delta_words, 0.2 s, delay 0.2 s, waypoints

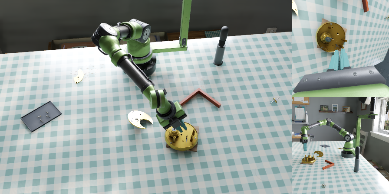R 131 1094 781, 45 89 11, 83 -46 32, 8. Camera 1974, 0 76 65, 100 0 0

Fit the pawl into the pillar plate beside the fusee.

R right 1 up 3 away 1 tipaway 6 cw 15 tipleft 5 open 1
